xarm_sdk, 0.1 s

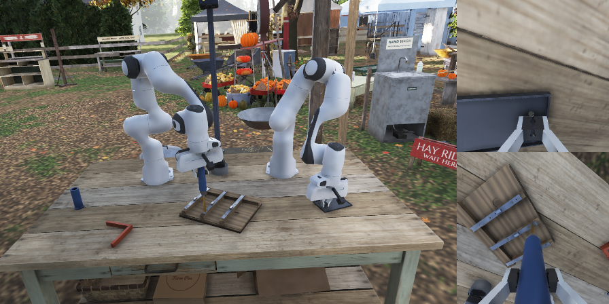R 475 -57 230, 0 0 -100, 50 -87 0, 32. L 441 489 23, 5 -12 -99, 32 -94 13, 4. Camera 1645 69 798, -93 -1 -38, 1 100 -5
right.set_servo_cartesian([475.1, -57.3, 230.3, -179.9, -0.1, 30.0])
right.set_gripper_position(341)
left.set_servo_cartesian([440.7, 489.0, 22.8, 172.7, -0.5, 18.8])
left.set_gripper_position(38)

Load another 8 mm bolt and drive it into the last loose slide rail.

right.set_servo_cartesian([474.7, -57.6, 227.9, -179.9, -0.1, 30.0])
right.set_gripper_position(0)
left.set_servo_cartesian([440.8, 488.9, 22.8, 172.7, -0.4, 18.9])
left.set_gripper_position(72)
